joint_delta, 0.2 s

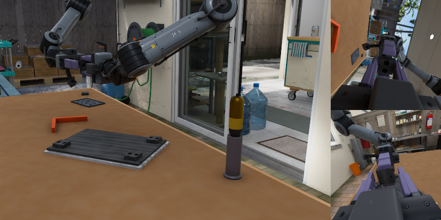R joints 13 34 -53 80 -41 41 5, 331 -7 248, 0 100 0, 100 0 0, 56. L joints 7 25 -34 75 -64 32 81, 332 9 247, 0 -100 -1, 0 -1 100, 38. Torso joints 648. Base. Camera 905 1049 400, -64 -72 -26, -75 66 1

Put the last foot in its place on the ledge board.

R484522514519511499494500 L481508527528518462535462 B500500500
